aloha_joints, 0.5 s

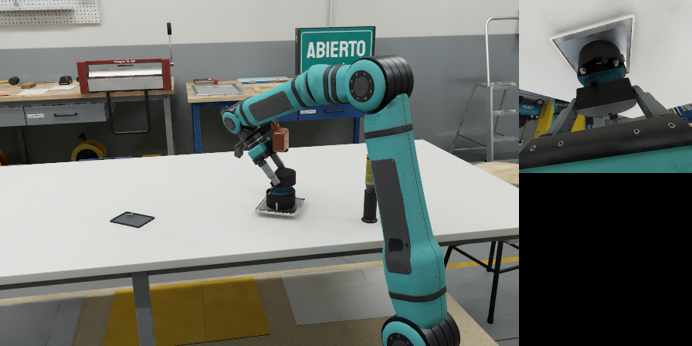R joints -29 11 100 -19 99 148, 600 223 117, -26 -52 -81, 89 -45 -1, 93. Camera -814 509 607, 94 -15 -32, -16 -99 -2
[-0.514, 0.190, 1.745, -0.330, 1.735, 2.583, 0.85]

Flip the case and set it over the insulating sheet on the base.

[-0.516, 0.196, 1.765, -0.328, 1.710, 2.593, 0.76]
